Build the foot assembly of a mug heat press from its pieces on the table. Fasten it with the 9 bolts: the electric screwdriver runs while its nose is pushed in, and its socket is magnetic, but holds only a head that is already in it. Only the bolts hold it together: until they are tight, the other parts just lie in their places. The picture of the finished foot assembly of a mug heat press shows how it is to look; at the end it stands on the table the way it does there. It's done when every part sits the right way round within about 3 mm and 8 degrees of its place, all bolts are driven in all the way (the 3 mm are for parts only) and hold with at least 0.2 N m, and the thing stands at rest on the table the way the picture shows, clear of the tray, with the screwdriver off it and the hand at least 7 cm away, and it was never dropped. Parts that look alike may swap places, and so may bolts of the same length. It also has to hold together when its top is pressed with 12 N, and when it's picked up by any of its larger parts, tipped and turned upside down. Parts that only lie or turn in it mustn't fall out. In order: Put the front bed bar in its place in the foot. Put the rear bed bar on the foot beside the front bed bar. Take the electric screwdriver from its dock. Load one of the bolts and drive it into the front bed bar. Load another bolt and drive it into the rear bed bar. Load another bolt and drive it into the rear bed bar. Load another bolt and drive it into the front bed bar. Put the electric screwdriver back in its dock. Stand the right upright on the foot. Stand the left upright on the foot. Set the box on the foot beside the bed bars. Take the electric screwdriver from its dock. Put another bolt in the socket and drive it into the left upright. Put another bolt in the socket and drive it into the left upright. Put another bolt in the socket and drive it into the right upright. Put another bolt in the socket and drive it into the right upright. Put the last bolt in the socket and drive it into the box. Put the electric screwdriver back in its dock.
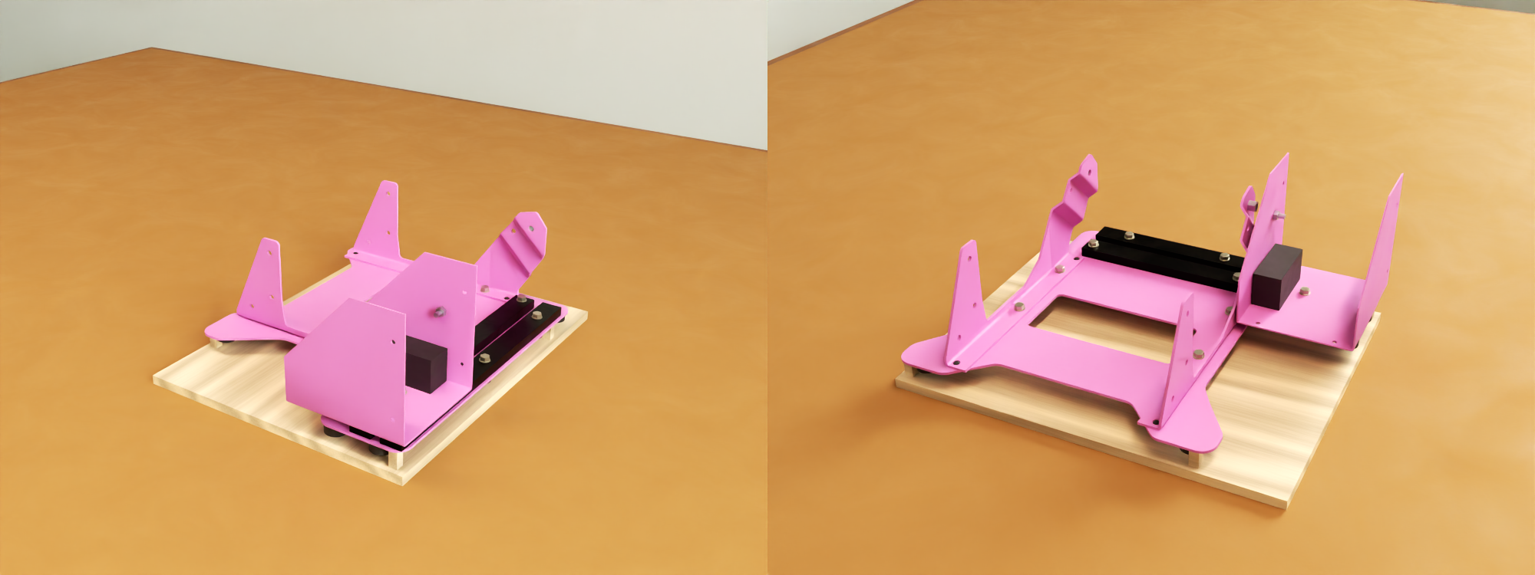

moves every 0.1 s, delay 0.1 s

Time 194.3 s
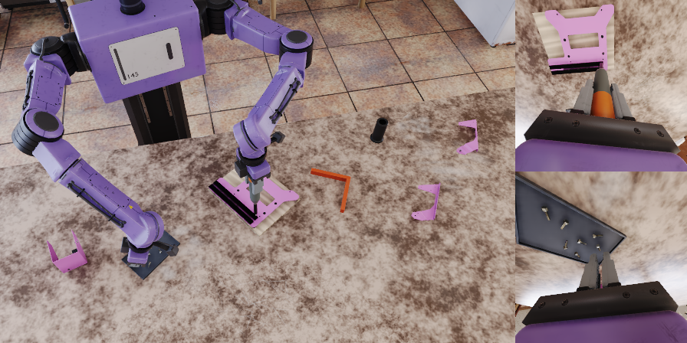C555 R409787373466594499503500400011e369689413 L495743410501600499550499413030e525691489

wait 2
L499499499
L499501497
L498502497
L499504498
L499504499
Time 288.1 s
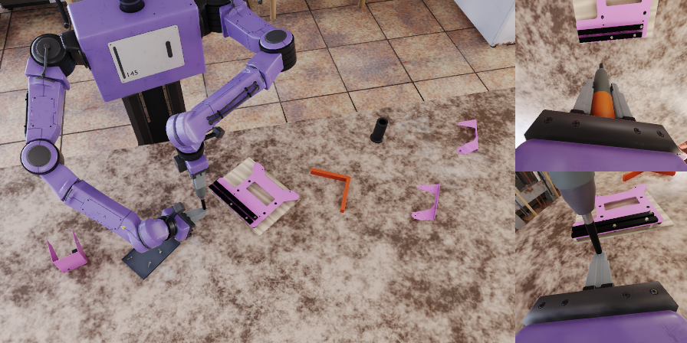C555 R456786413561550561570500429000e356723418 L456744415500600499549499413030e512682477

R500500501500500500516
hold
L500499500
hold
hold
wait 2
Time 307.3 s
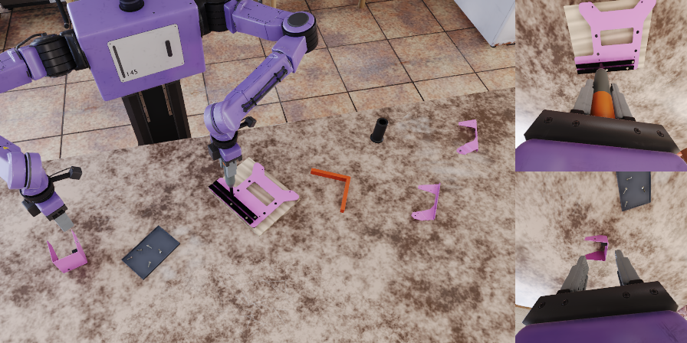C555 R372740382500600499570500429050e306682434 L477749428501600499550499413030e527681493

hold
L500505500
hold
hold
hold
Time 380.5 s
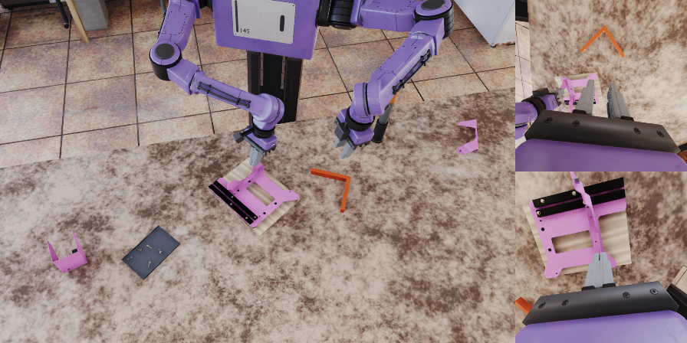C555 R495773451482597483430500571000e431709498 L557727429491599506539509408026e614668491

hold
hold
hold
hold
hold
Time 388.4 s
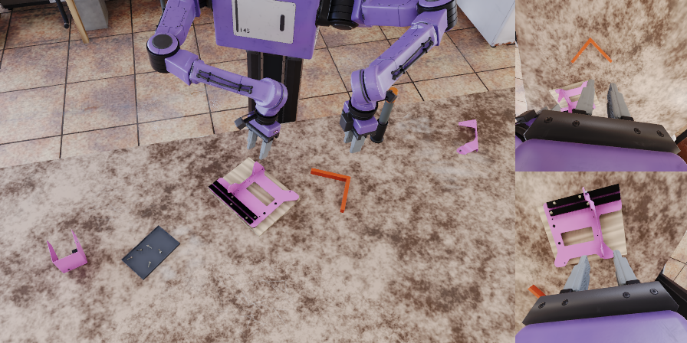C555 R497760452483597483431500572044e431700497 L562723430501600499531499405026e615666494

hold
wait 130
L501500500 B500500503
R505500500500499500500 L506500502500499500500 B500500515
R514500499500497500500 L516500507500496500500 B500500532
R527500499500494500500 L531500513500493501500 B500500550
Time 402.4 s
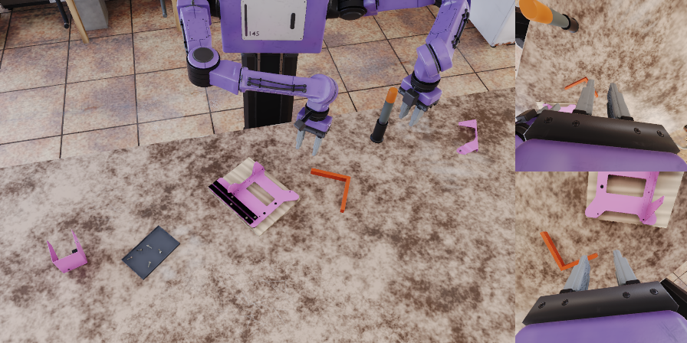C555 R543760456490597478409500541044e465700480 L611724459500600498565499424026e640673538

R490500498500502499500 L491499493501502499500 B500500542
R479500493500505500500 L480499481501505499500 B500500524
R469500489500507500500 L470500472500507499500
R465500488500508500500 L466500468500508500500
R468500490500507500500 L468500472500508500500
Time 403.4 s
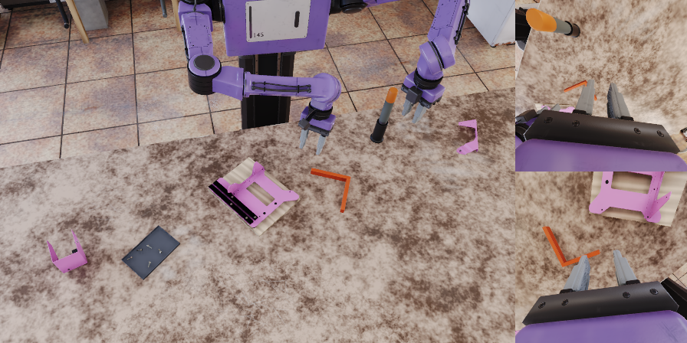C555 R539760455490597478410500544044e462700474 L607724456501600499563499422026e635665535

hold
hold
hold
hold
hold
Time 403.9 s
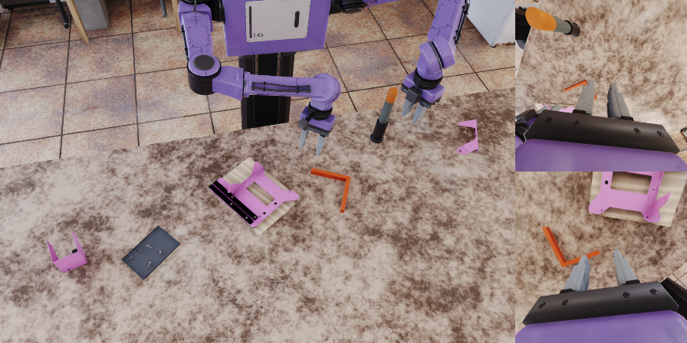C555 R539760455490597478410500544044e462700474 L607724456501600499562499422026e635665535

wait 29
R500498500 L501501501
R500490501 L508504504500499500500
R499480502 L517509508500498500500
R490471501500500501500 L529516513500496500500
R478466499501501502500 L540522517500494500518
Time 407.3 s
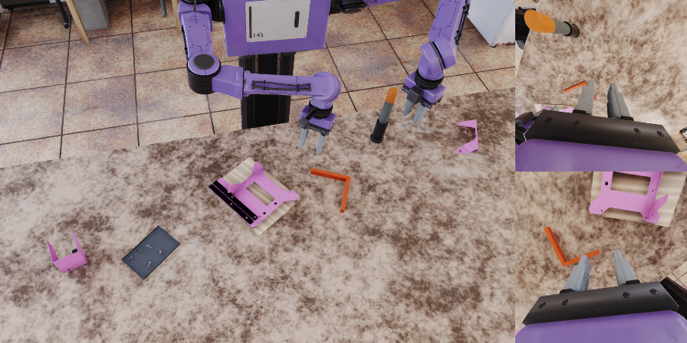C555 R539757455490597478410500544044e461697474 L610725457501600499563499423026e637667538

R461468495502501503500 L549526520500492500500
R447473491503501504500 L554528522500490500500
R439479489504501504500 L556528524500488499500
R436482488504501504500 L557527525500487499500
R436483489505502504500 L557527526500487499500
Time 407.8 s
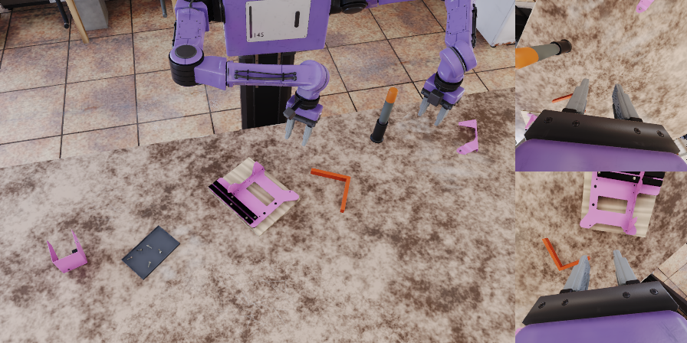C555 R522745453486597481411496545044e445689474 L630735465501600499573499431044e643679550

R436483490505502503500 L557527526500486499500
R437482489506502502500 L558528526501485499500
R437483489506501501500 L558528526501485499500
R437483488507501500500 L558528525501485499500
R437483488506501498500 L558529524500485500500
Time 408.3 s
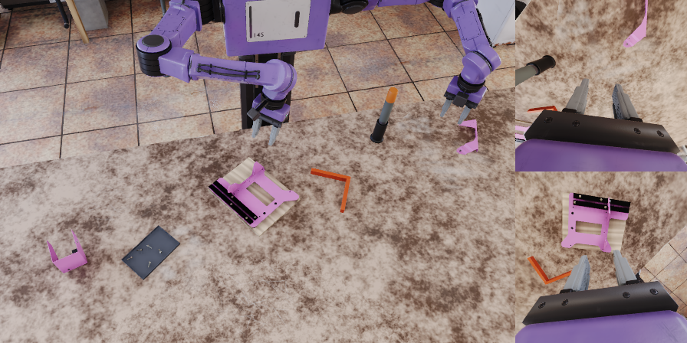C555 R500739449483598487412491546044e428685477 L651745474501600499583498445044e646689558

R437483487506501497500 L558529525500485499500
R436483487506501495500 L558529526500486499500
R436483487505500495500 L557529527500487499500
R437483487505500494500 L557529527500488499500
R439483487504499493500 L554530524500489499500
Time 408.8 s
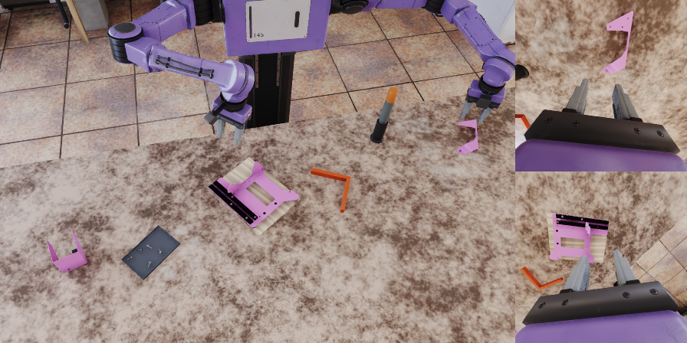C555 R472732443489599496411492546044e405683490 L675758485501600499593499463044e646699564

R442484488503499493500e469504529 L550531521501490499500
R446486488502499494500 L541533516500492499500
R451488489502499495500 L531533512500494499500
R457490490501499496500 L520531507
R464491492501500496500 L511527503
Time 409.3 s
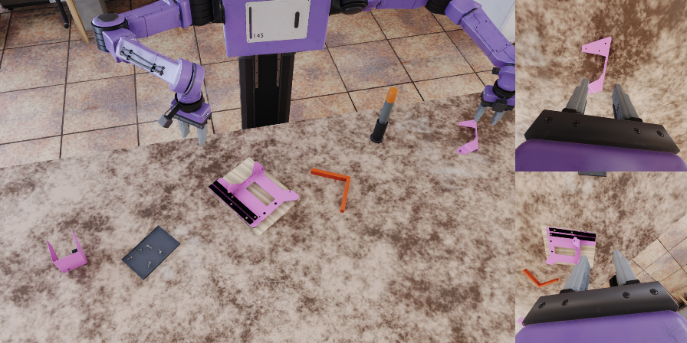C555 R452726439497600499410498544044e396684499 L691770493501600500596499474044e646695560

R476494494 L505519500
hold
hold
hold
hold
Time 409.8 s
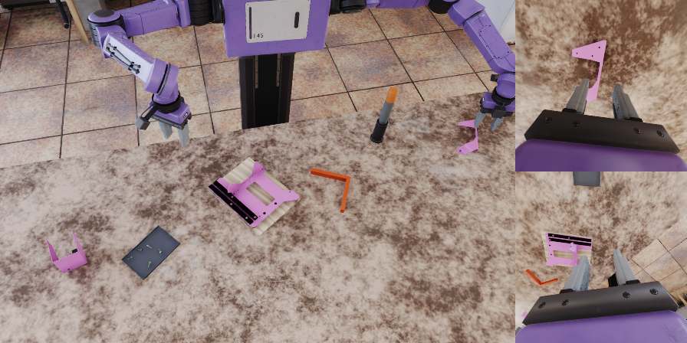C555 R443724436501600500410501544044e393684503 L694777493502600500597498475044e646692555

hold
hold
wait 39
L499503501500499500484
L499512504
L498523507501499500500
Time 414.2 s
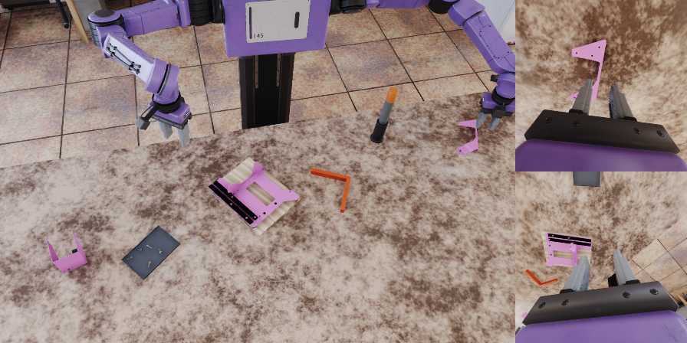C555 R443724436501600500410501544044e393684503 L694777493502600500597498475028e646692555

L498532508501499500500
L498535507501498500500
L498531505
L499524502
L499514501
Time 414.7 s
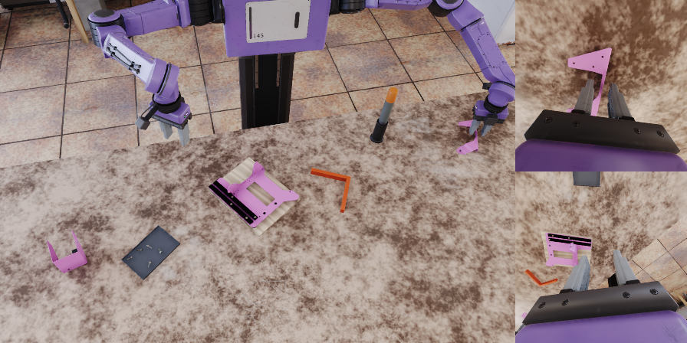C555 R443724436501600500410501544044e393684503 L693790496502600501597499477028e645693551

hold
hold
hold
L500500500500500500472
hold
hold
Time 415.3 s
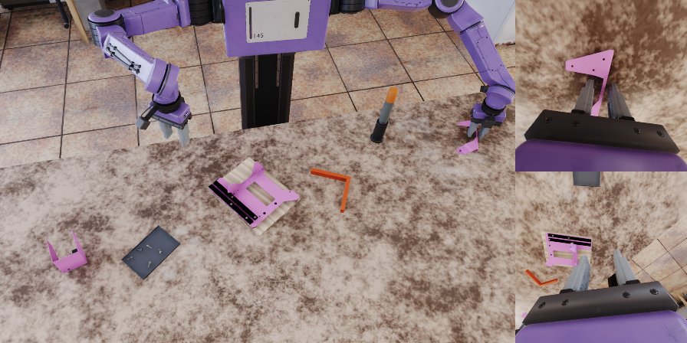C555 R443724436501600500410501544044e393684503 L693792496502600501597498477006e645693550

hold
hold
L500494500
L500485500
L501475499
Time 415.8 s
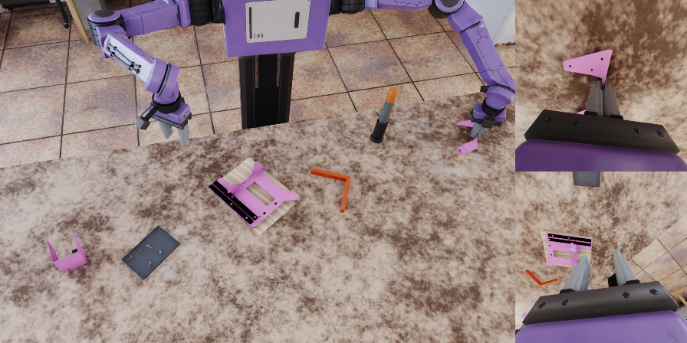C555 R443724436501600500410501544044e393684503 L693791496502600501597498477005e645693551

L500469499
L500469499
L500473500
L500481500
L500489500
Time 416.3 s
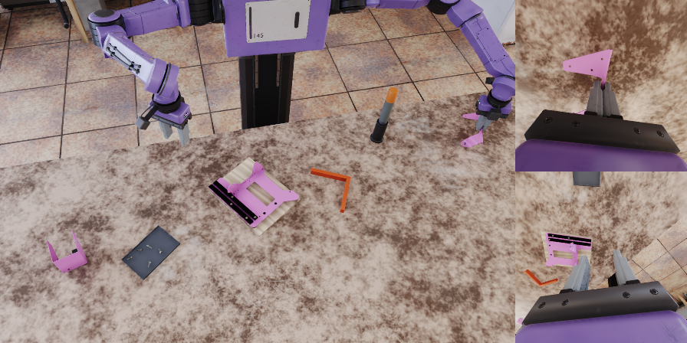C555 R443724437501600500410501544044e393684503 L693780496502600501597498477005e646694558

hold
L500498500
hold
hold
hold
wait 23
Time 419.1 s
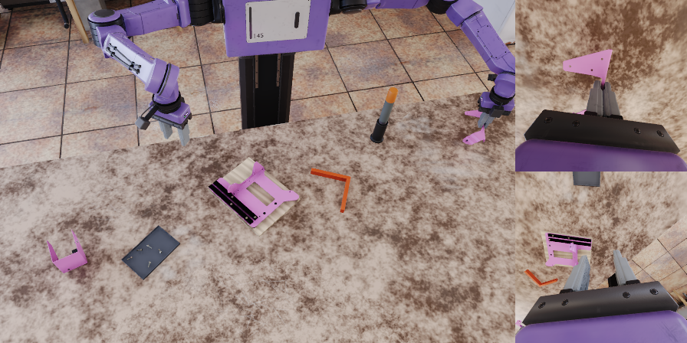C555 R443724436501600500410501544044e393684503 L693778496502600501597498478005e646694558

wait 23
R501500500500499500500 L500500502 B503500505
R507500497500498500500 L504500510500499500500e500507510 B511500519
R519500490500495500500 L510500526500496500500 B521501538
R533501483500493501500 L516502543500493500500e494539543 B528501552
R540501482501492501500e525496475 L516504549500492501500 B529501554
L510503538e492518527 B525501544
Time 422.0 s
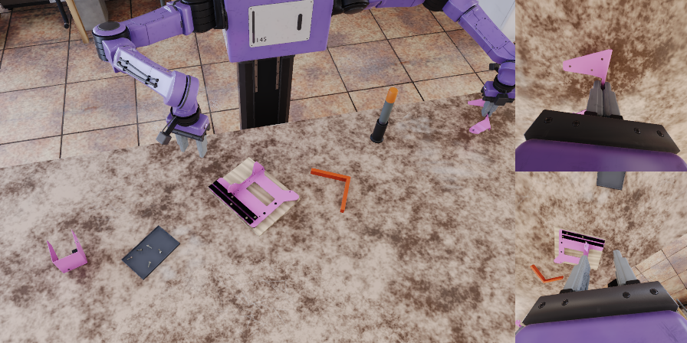C555 R460724422501600500405501532044e404683483 L702777512502600501599498489005e647700570

R506499500500499500500 L502499513501498500500 B515501528
R480498507499504499500 L495496480501503499500
R462499510499507499500 L490495457500507499500
R461499510499507499500 L490495453500507499500e512465460
R472501507500505500500 L493498463499505500500
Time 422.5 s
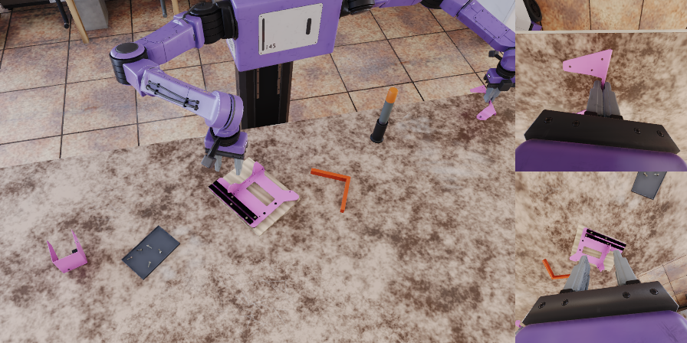C555 R475724412500600500403500524044e412683468 L707778523502600502600498498005e648697573

R486501504500503500500 L498501478499503500500
hold
hold
R499499501 L499499500500500500500
hold
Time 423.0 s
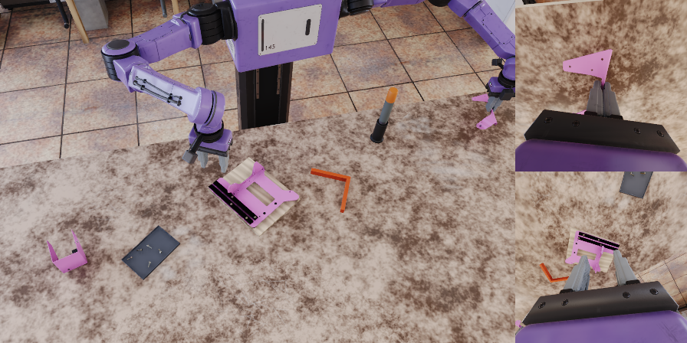C555 R470724414501600499404501528044e409684470 L706778515502600501600498494005e649694569

hold
hold
hold
hold
hold
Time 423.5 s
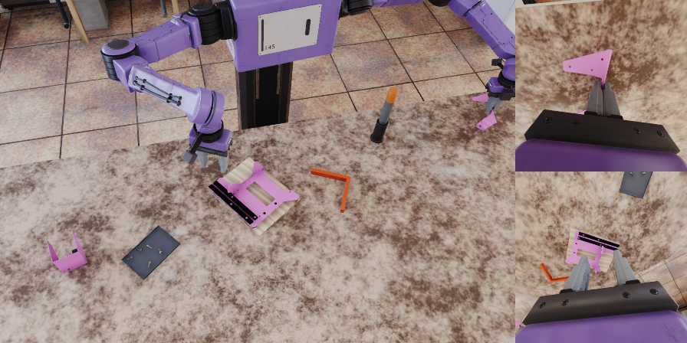C555 R470724413501600500404501528044e409684470 L706778515502600501600498495005e649693568

hold
hold
hold
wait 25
R503501502 L499496500
R511502506499501502500 L498486500
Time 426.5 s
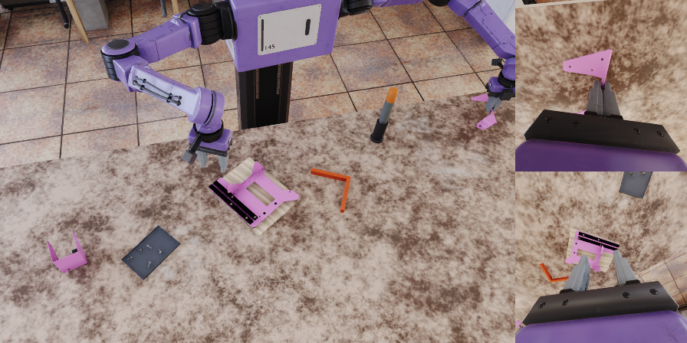C555 R470724413501600500404501528044e409684470 L706778515502600501600498495005e649693568

R522504511498502503500 L492477497500500501500
R534507518496503506500 L480471490501500502500
R544510523494503507492 L466474483502500504500
R551512526491504509500 L453482476503501505500
R556513528489505509500 L445491472504501506500
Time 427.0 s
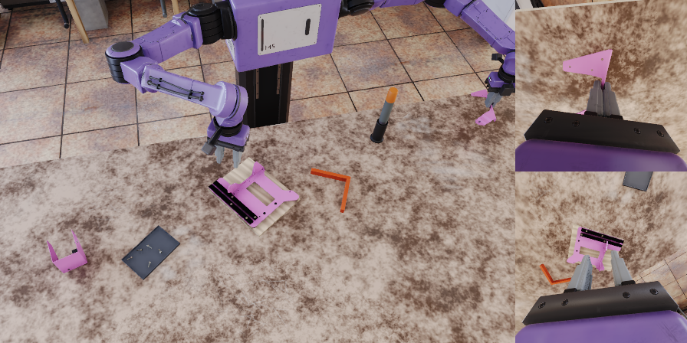C555 R483727420493600494405495531036e415683465 L698769511499600502600501495005e648698574

R558513528487505508500 L439497470504501507500
R559513529485505506500 L437500470505501508500
R560513528484504503500 L436501470505501509500
R560514528483503500500e548504479 L435502471505501510500
R561514527483502497500 L434502470505501511500
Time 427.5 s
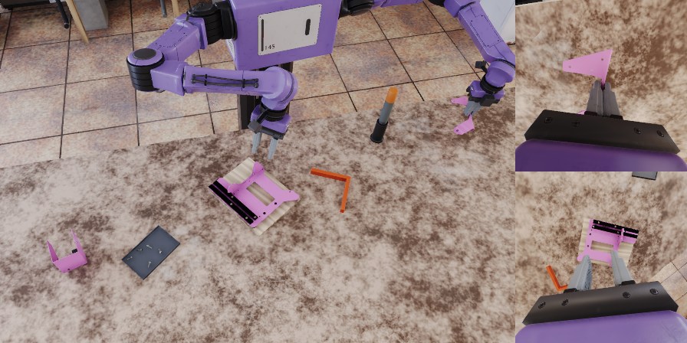C555 R506732431483595475408494539036e432681456 L674769499490599509599511493005e649692568

R562514527484501494500 L433502470506501511500
R563513528485501491500 L433502469506502511500
R563512528486500488500 L433502469506502511500
R563511529488500486500 L433503469506501512500
R562510528490499485500 L433502469506501512500
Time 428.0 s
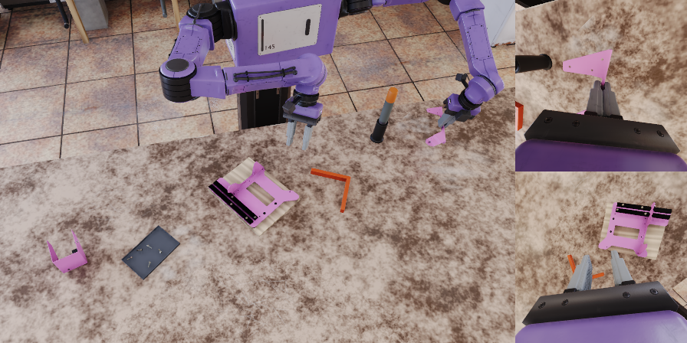C555 R531737442493590456409512540036e453685451 L648770486476596517596525493005e648683552

R559510527493499485500 L433502469506501512500
R554512524495499487500 L432502469506501512500
R547515518497499489500 L433503469506501512500
R537518511498499491500 L433502468506501512500
R524519502 L433502469506501512500
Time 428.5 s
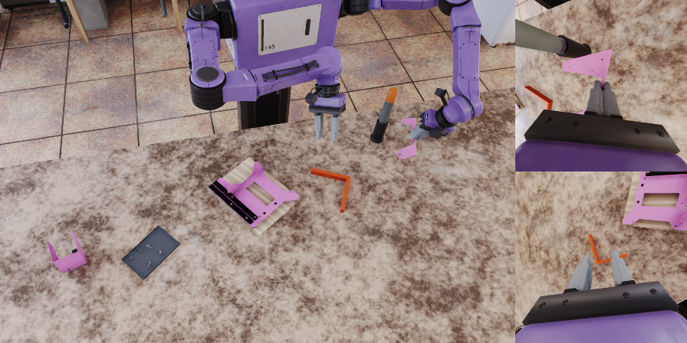C555 R552743451508586450412530538036e469691451 L622770474462589526591540494005e644682533

R513517496 L433502469506501512500
R505511495 L433502469506501512500
L433502469505501511500
R500502499 L433501468505501510500
L433501468505501510500
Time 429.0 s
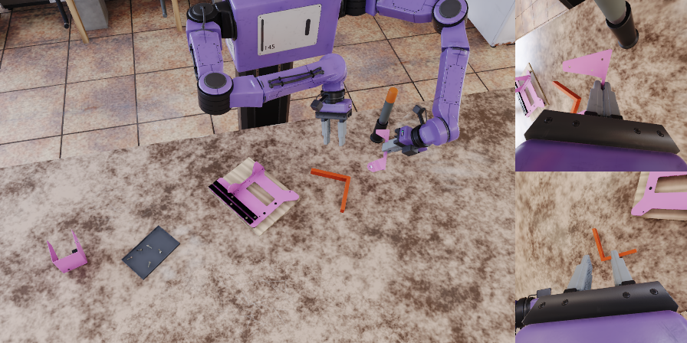C555 R556747450510585449413533537036e471695451 L599771463452581534585553496005e637685519

L433502468505501510500
L435503469504500509500
L438502470503500508500
L443502471503500507500
L450501474
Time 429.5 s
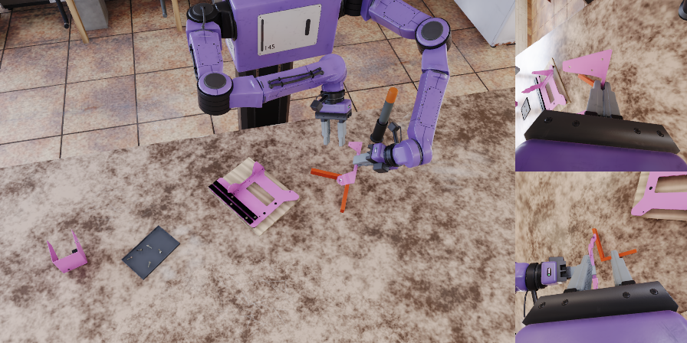C555 R556747450510585449413533537036e471695451 L572772450443572540578563499005e621693500

L458501478502500504500
L465501482501500503500
L474500487501500503500
L484500492
L492500496
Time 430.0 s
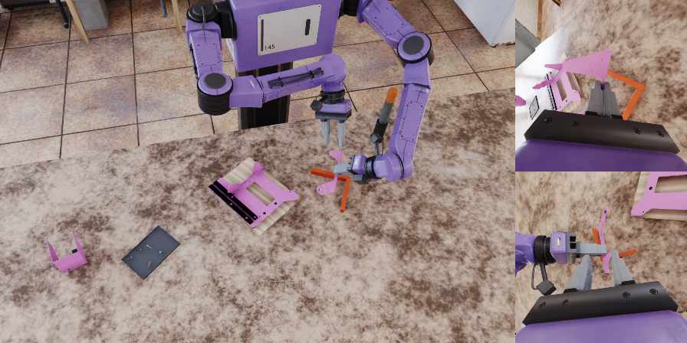C555 R555747450510585449413533537036e471695451 L559772443440568542575566500005e610698494

hold
hold
hold
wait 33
R500500500500500500494
R497504500498501497500
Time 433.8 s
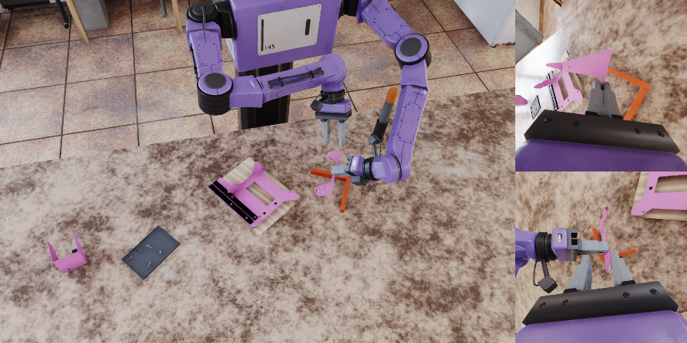C555 R556747450510585449413533537036e471695451 L558772442440568541575566500005e610699493

R493511500497503492500
R490517500495505486500
R489520499494507481500
R492522496493507479500
R496523492493507480500
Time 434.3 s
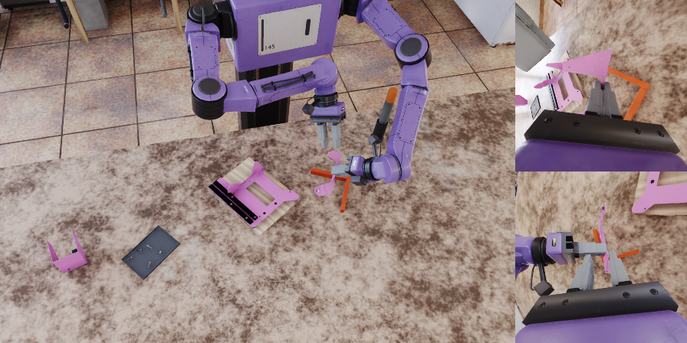C555 R553752450520580444421547540030e463702450 L558772442440568541575566500005e610699493

R500522490495505485500
R503519489
R503514491
hold
hold
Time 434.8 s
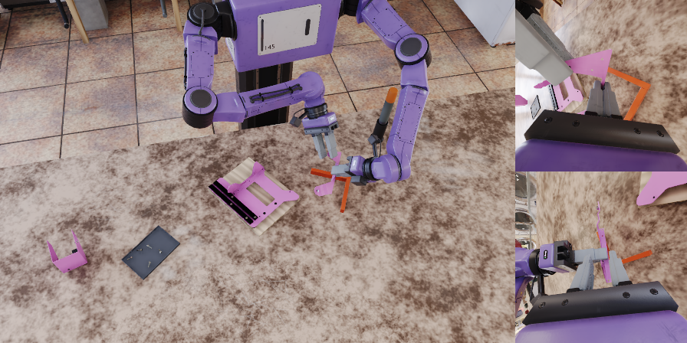C555 R553760446529573438432561541030e459709451 L558772442440568541575566500005e610699493

hold
R500500500499500500470
hold
hold
hold
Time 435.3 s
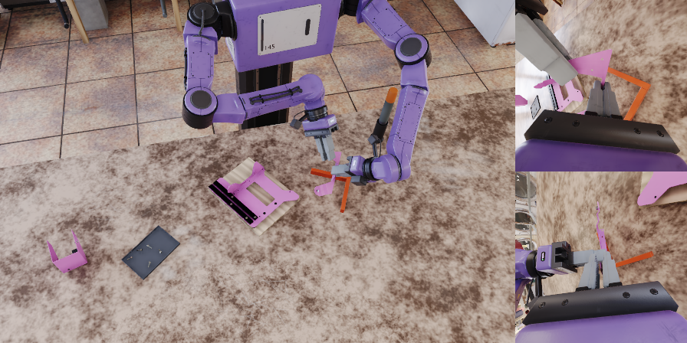C555 R553760445529573438432561540001e459709451 L558772442440568541575566500005e610699493

hold
R500499500
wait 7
L500500500500500500523
hold
hold
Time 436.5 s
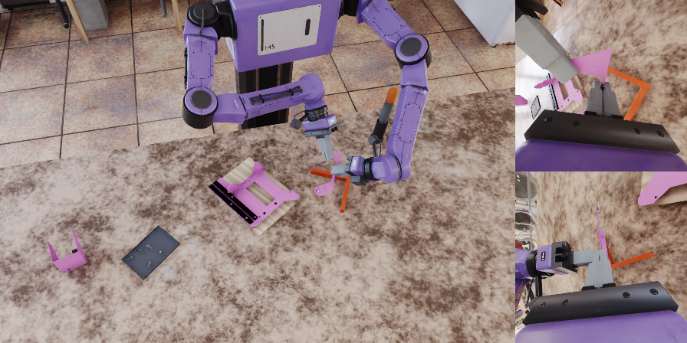C555 R553760445529573438432561540000e459709451 L558772442440568541575566500028e610699493

hold
L501498499
L505494496
L510489493
L514484490
L516483490
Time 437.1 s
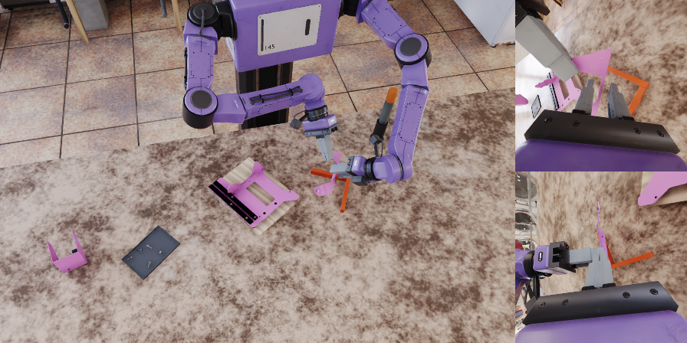C555 R553760445529573438432561540000e459709451 L560770441440568541575566500028e609698493

L515483490
L513486492
hold
hold
hold
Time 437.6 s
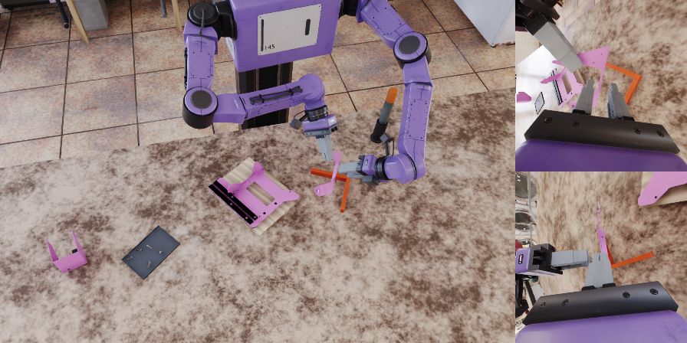C555 R553760445529573438432561540000e459709451 L565765438440568541575566500028e608697492

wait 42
R499500500 L500499500
R493499496501502503500 L503492498
R483498490501503507500 L508483497
R470496482502507514500 L517473499497502498500
R458496475503510521500 L527468504494505496500
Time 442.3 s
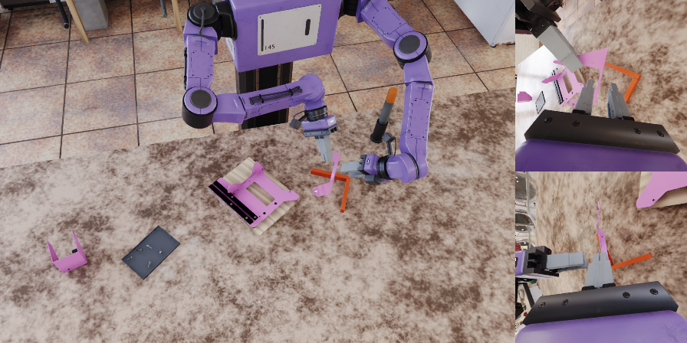C555 R550760444525574438431558542000e458707451 L567761437440568541575566500028e609694493

R450496472503514528500 L537465510490510493500
R446496471504516533500 L546466517487513490500
R445497471505517536500 L551468521484516488500
R445500470505517537500 L555470524482518486500
R449509472504516533500 L556470525480520485500
